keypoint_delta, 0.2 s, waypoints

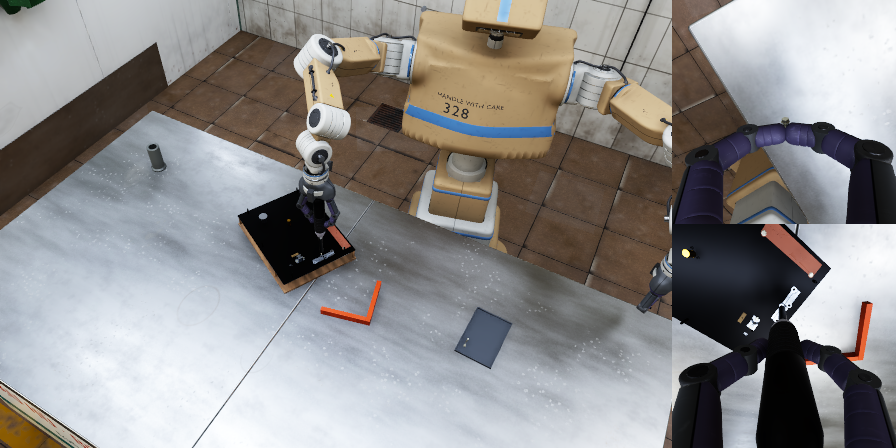R -45 1079 961, 3 100 -3, 92 -4 -39, 22, tips 0 -19 145, 0 19 146. L 755 1173 764, 0 100 0, -78 0 -62, 0, tips 0 8 130, 0 -5 131. Base. Camera 1270, 0 75 66, 100 0 0

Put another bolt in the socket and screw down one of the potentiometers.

R501506499513500494486501506t500528486i500459476 L500500500496500497504500503t500496497i500507495 B500500500
